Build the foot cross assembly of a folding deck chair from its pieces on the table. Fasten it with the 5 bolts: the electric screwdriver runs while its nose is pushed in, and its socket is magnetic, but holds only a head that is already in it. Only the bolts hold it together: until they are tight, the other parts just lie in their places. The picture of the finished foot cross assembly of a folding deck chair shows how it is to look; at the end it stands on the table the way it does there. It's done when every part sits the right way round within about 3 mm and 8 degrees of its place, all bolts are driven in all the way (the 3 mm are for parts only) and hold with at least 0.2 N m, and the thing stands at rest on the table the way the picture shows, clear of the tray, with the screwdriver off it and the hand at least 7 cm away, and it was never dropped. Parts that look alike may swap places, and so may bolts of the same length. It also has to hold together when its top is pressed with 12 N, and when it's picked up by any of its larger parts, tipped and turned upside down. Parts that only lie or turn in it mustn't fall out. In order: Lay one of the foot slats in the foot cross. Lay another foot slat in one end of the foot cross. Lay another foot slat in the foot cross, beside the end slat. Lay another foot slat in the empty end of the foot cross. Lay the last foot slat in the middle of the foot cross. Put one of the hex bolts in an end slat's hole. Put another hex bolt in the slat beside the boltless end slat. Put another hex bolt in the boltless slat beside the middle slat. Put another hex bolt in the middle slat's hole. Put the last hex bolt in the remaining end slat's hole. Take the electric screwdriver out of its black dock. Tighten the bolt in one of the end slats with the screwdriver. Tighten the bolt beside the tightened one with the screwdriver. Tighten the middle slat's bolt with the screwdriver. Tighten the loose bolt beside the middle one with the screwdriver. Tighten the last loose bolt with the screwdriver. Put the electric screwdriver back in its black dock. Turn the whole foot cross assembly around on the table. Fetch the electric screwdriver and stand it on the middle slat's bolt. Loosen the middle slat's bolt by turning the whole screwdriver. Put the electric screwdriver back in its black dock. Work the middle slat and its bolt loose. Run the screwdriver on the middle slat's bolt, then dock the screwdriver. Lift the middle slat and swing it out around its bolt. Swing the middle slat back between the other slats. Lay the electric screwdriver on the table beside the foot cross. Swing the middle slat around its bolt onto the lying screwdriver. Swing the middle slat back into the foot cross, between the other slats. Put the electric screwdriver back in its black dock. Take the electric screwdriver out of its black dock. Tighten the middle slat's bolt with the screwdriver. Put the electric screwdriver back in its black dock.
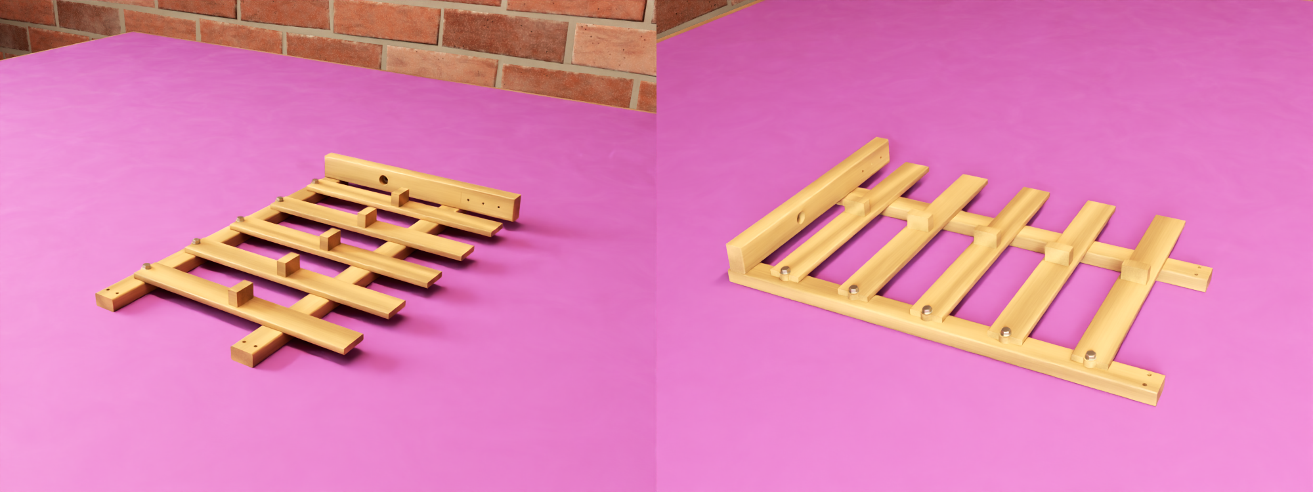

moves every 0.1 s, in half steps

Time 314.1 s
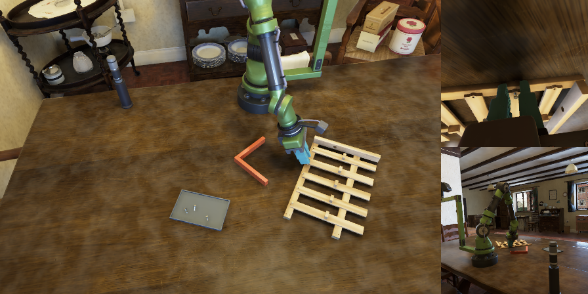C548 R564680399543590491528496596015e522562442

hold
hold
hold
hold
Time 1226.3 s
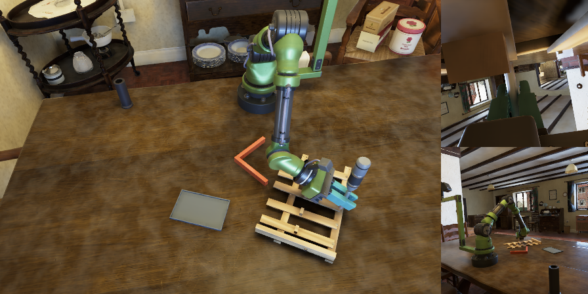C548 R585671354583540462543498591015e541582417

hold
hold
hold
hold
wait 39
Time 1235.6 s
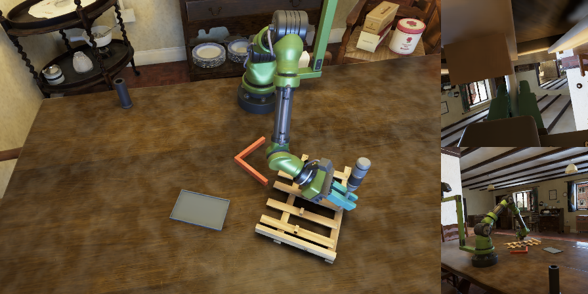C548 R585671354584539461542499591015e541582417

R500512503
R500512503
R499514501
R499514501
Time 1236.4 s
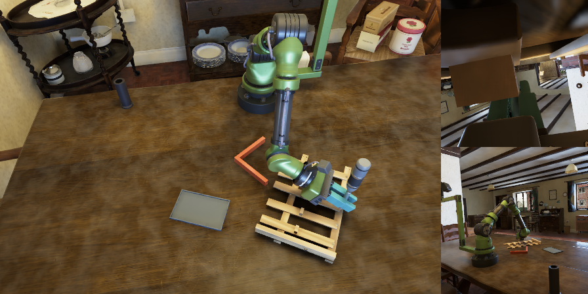C548 R585672354584539461542499591015e541583416

hold
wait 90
R500508503499500501500
R500506503496500501500
R499504501496500501500
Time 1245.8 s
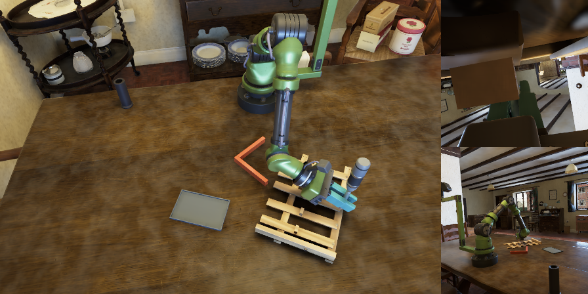C548 R585672354584538461542500591015e541583416

R500502500
R500502500499500501500
hold
hold
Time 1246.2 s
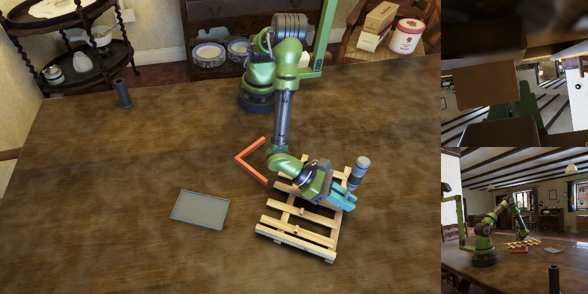C548 R585672354583538460542502591015e541583416

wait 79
R500502500500500500537
hold
hold
hold
hold
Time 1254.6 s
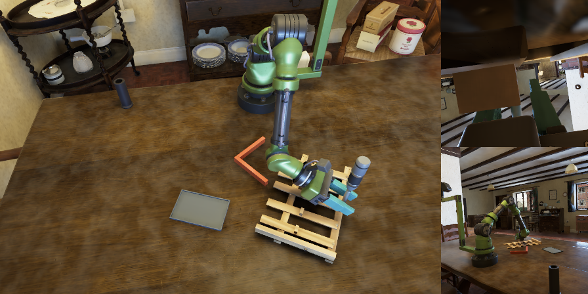C548 R585673354583538460542502591046e540584416

hold
hold
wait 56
R500498500
R500496500
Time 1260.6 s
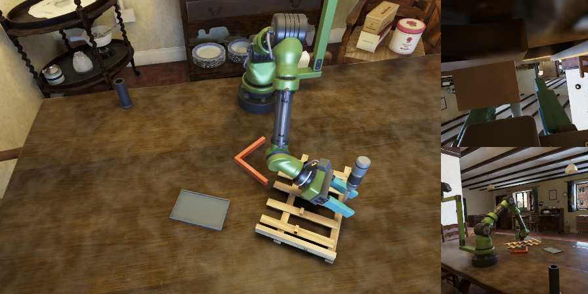C548 R585672354583538460542502591052e541583416

R500488500
R503478500
R504464499
R501454499
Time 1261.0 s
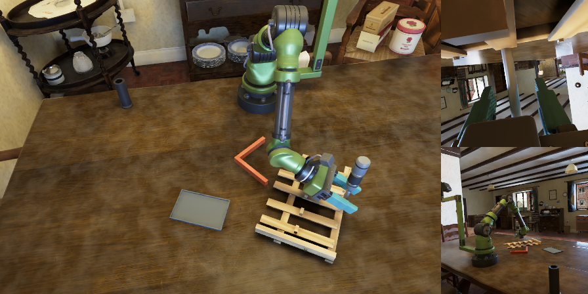C548 R586666354583538460542502591052e541580418

R500448500505500509500
R500444500513502520500
R499444501517502528500
R497446503517502530500
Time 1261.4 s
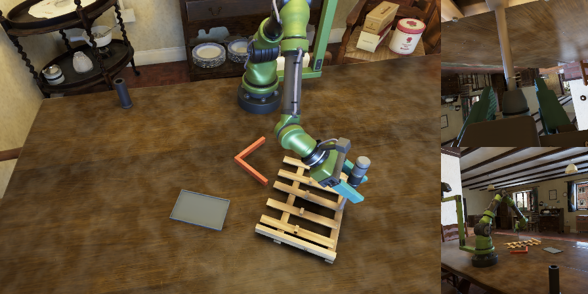C548 R585654354576555464543500590052e544570429

R496452504515500530500
R496460504515500530500
R494472503515500530500
R494482500515500530500
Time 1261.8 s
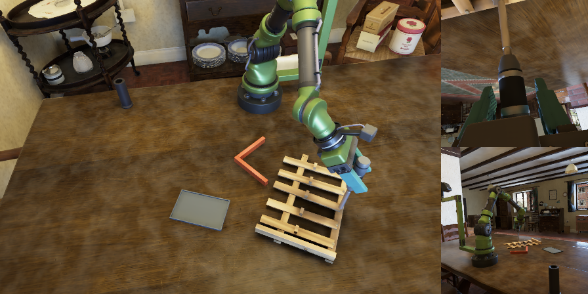C548 R584646355560574471543500590052e548564438

R494494500516502532500
R494502503516502532500
R493506504515500530500
R493506504515500530500
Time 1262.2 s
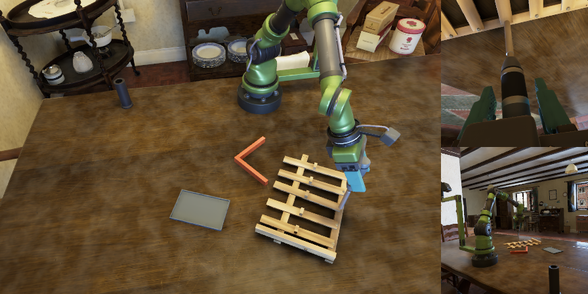C548 R583646355541589480543500590052e554566439

R493504504515500530500
R493504504515500530500
R493504504515500530500
R493504504515500530500
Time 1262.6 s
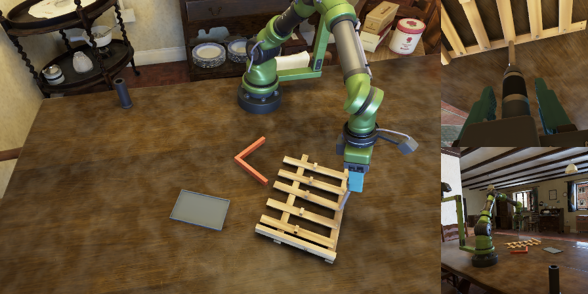C548 R581647356519598491543500590052e561570436

R493502504515500530500
R493502504515500530500
R496502504512500522500
hold
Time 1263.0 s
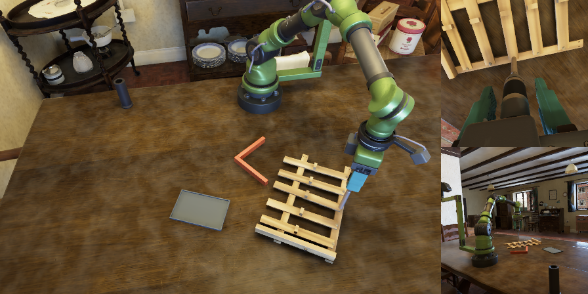C548 R580647357501600500543500590052e567576433

hold
hold
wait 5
R500500500499500501500
hold
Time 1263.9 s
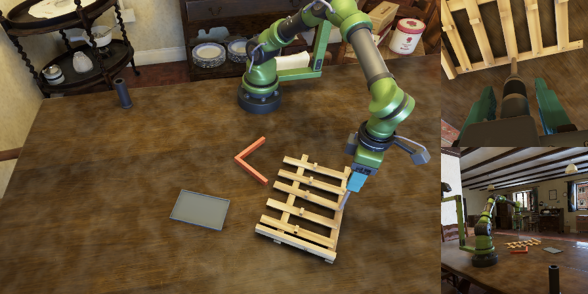C548 R580647357500600500543500590052e568576433

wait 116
R500500500500500500460
R500500500500500500460
R500500500500500500460
R500500500500500500460
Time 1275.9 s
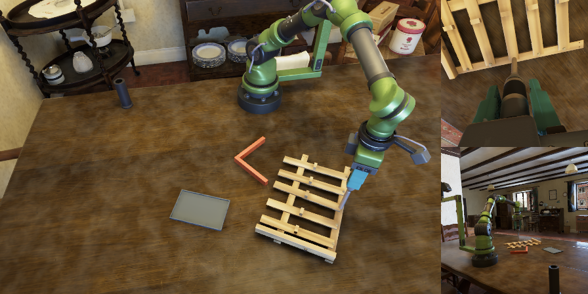C548 R580647357500600500543500590031e568576433

R500500500500500500469
hold
hold
hold
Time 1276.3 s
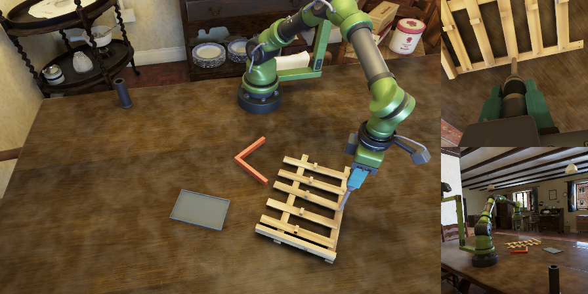C548 R580647357500600500543500590030e568576433

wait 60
R496500504497500497500
R493502510495500494500
R485504519488500490500
R478508529479500484500
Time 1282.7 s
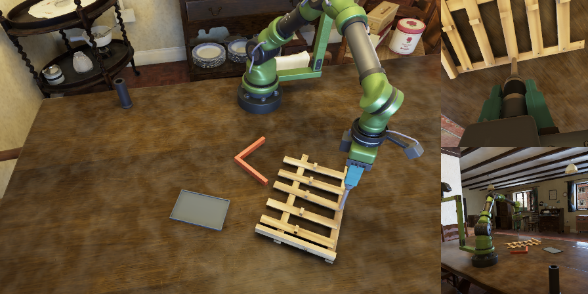C548 R578647358504600496543502590030e565571438

R473510533477500481500
R475510532478498479500
R473514530479498481500
R476516530479500481500
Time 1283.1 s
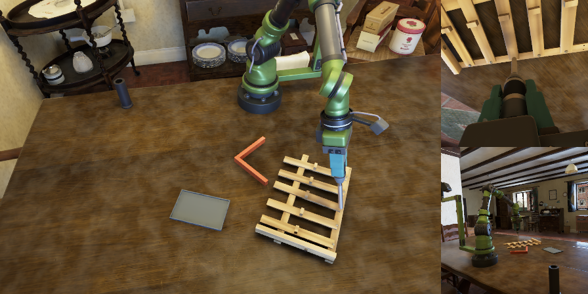C548 R572649365522594473545515588030e554560450

R482512522486500488500
R491508511495500494500
R497500503499500499500
R500492500
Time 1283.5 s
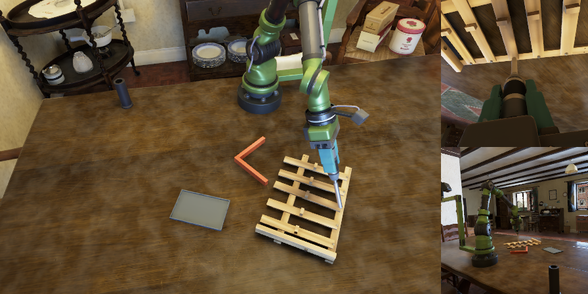C548 R570651369529589465546519587030e549557454

R500486500500496500500
R501482501499494499500
R503488503500486497500
R503496506500478497500
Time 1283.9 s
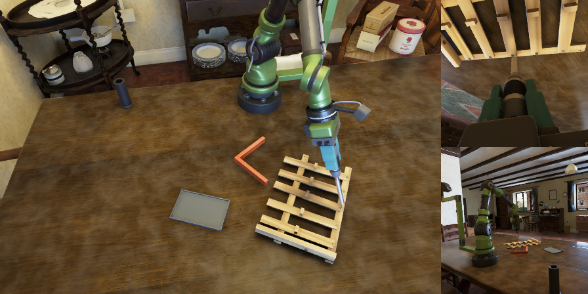C548 R570648369532589467541519589030e548557455

R503500509500470497500
R504500510500466497500
R504500513502464496500
R502500514502462496500
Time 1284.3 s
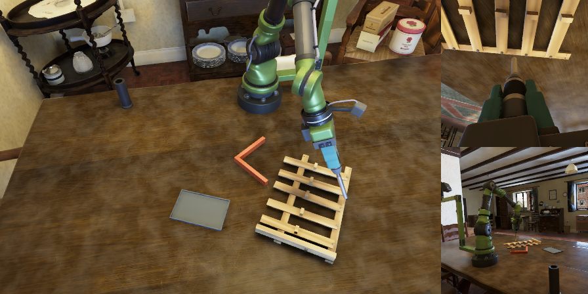C548 R571648371540588475521518596030e546558452

R502500511502462496500
R501500513502464496500
R502500514502464496500
R502500514503462497500
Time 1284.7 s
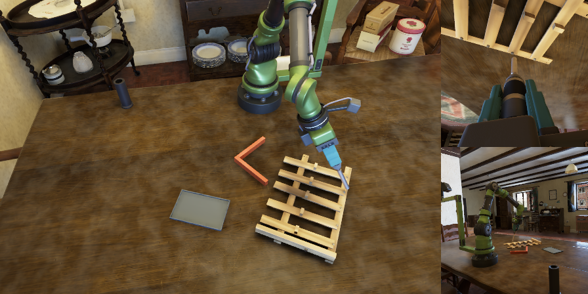C548 R572648374549587491490516598030e545559447

R500500514503462497500
R500502514502464496500
R500502514502464496500
R500502514503462497500
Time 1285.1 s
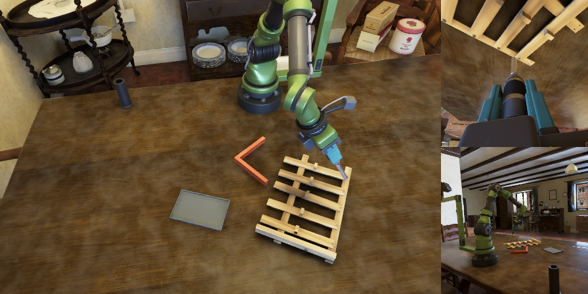C548 R572649378551586507463515592030e544562442

R497500514504464499500
R498500515504464499500
R497500514503464497500
R498502515503462497500
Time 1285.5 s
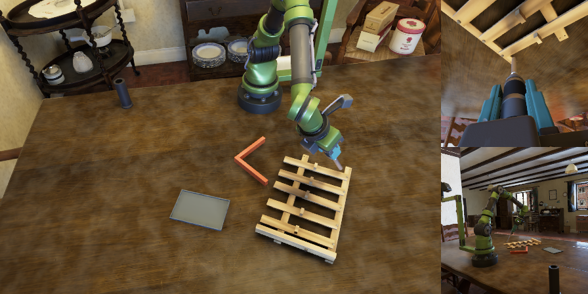C548 R571649381548585523439513578030e544565437

R497502514504462499500
R498500513504464499500
R498500513504464499500
R495500513504464499500
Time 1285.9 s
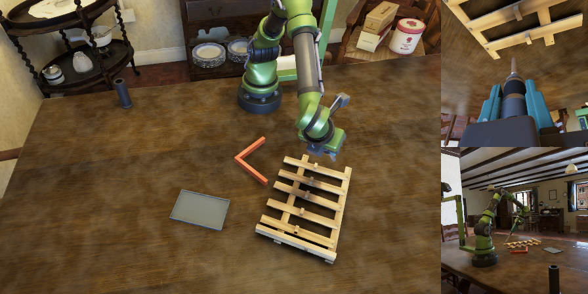C548 R571649384540583539419512558030e544568432

R494502514504462502500
R495502513504462502500
R495502513504464499500
R495500513504464499500
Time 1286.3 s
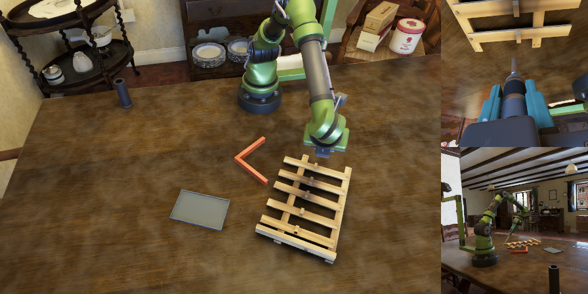C548 R569650387527582551406510532030e545571428

R494502511504464502500
R495502513504462502500
R494502511504462502500
R493500510504464502500
